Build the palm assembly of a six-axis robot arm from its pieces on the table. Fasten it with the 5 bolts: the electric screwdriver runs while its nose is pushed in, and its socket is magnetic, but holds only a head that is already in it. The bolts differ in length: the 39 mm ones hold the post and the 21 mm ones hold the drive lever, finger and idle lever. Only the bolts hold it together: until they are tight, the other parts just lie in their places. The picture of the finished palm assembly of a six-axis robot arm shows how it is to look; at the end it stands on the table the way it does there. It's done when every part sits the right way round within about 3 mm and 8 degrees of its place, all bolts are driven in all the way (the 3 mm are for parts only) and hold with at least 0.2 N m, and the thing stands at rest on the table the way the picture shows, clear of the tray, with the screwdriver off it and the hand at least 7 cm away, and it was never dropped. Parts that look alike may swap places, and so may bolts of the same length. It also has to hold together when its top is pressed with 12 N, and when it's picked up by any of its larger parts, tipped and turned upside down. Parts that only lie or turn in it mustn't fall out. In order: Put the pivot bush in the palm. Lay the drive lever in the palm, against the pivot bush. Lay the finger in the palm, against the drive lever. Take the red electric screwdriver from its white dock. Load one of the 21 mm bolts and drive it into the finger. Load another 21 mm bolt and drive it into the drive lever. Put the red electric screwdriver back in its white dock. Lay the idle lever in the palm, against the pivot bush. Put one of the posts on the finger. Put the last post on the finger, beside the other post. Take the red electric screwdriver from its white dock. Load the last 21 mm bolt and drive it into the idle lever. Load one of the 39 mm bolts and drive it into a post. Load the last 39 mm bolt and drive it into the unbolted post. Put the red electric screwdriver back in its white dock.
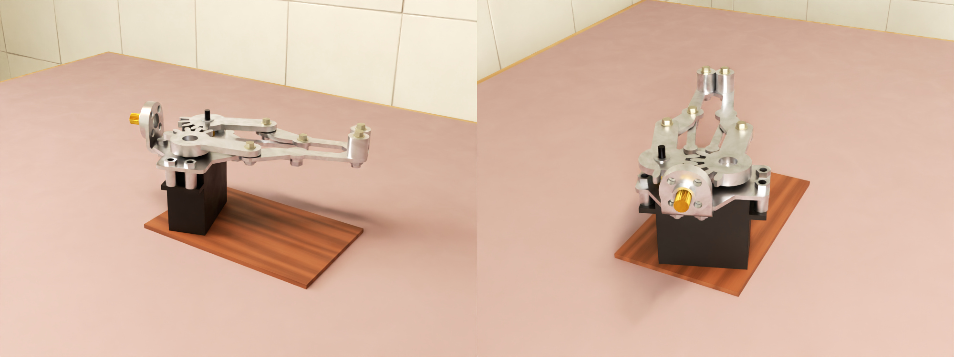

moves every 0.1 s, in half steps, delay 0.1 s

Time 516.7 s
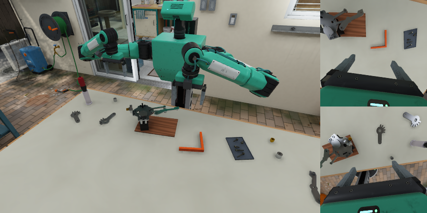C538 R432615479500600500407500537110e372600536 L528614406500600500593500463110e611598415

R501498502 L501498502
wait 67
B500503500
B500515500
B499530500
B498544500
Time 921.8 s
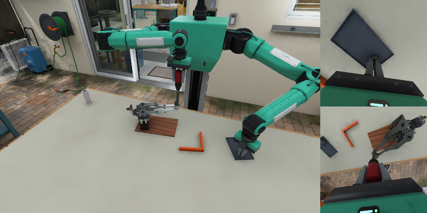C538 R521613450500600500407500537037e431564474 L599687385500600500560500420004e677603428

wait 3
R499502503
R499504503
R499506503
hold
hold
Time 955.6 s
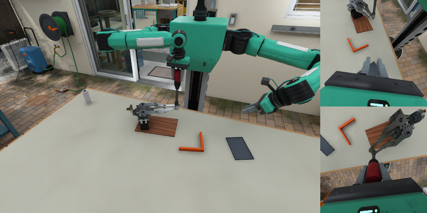C538 R520615457500600500407500538037e430565476 L593626403450574545567500574021e691588439

hold
R499504503
hold
hold
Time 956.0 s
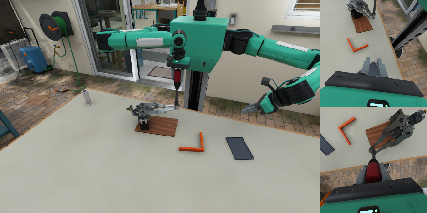C538 R520615457500600500407500537037e430565476 L593626403450574545567500574021e691588439

R499504503
R499506503
hold
hold
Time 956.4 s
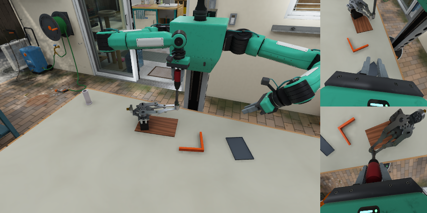C538 R520615457500600500407500538037e430565476 L593626403450574545567500574021e691588439

hold
R499506503
hold
hold
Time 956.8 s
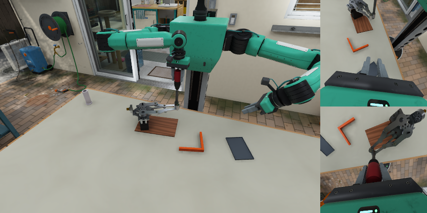C538 R520615457500600500407500538037e430565476 L594626403450574545567500574021e691588439

hold
hold
R499506503
hold
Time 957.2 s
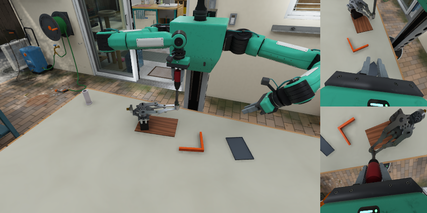C538 R520615457500600500407500538037e430565476 L593626403450574545567500574021e691588439

hold
hold
hold
hold
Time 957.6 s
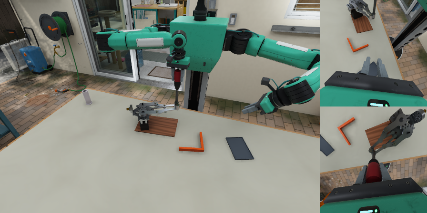C538 R520615457500600500407500538037e430565476 L593626403450574545567500574021e691588439

hold
hold
hold
hold
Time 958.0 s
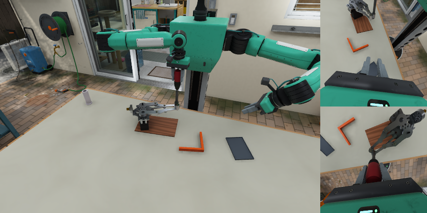C538 R520615457500600500407500538037e430565476 L593626403450574545567500574021e691588439

hold
hold
hold
hold
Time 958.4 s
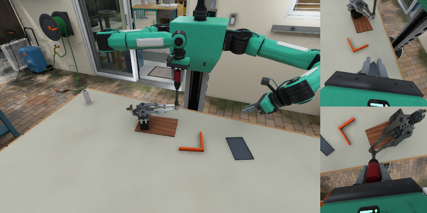C538 R520615457500600500407500538037e430565476 L593626403450574545567500574021e691588439

hold
hold
hold
hold
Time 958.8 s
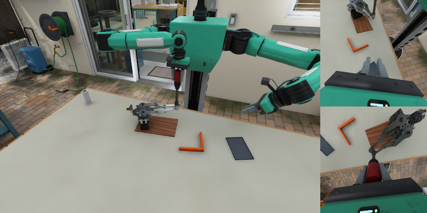C538 R520615457500600500407500538037e430565476 L593626403450574545567500574021e691588439

hold
hold
R499504503
R499502503
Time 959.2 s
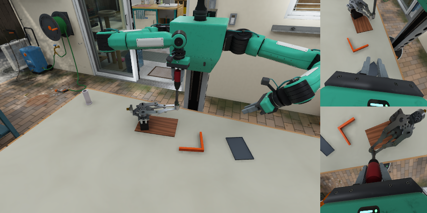C538 R520615457500600500407500538037e430565476 L593626403450574545567500574021e691588439

R499496503
R499490503
R499484503
R499476503
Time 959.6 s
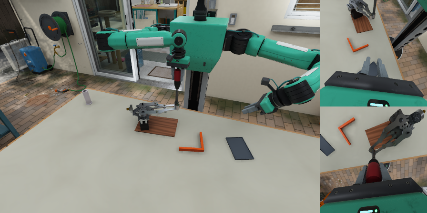C538 R520614456500600500407500538037e430565476 L593627402450574545567500574021e691588439

R495464504
R490462507498504501500
R476464510499516498500
R461468515499530498500 L499498503
